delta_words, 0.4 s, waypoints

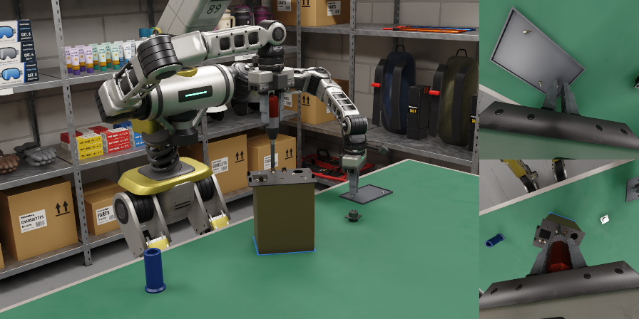R 70 330 1414, 0 100 -1, 81 1 59, 33. L 332 630 1668, 0 100 0, -44 0 -90, 10. Base. Camera 1420, -1 30 95, 100 4 0

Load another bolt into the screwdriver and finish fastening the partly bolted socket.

R left 2 up 1 tipaway 0 close 10 L right 0 B500500500
